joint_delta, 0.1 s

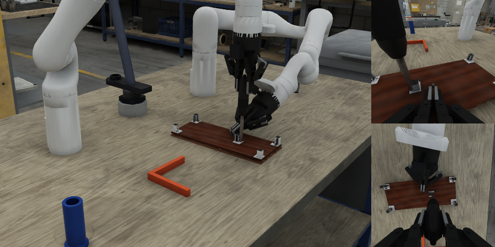R joints 28 34 -21 83 13 65 34, 442 8 193, 0 1 -100, 100 -7 0, 28. L joints -38 93 -70 109 34 31 78, 405 46 36, -23 -85 -47, -97 26 1, 2. Camera 1074 -1027 571, -58 72 -38, 77 63 1

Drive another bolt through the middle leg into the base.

R500501500505501492499472 L501500502500501499499498
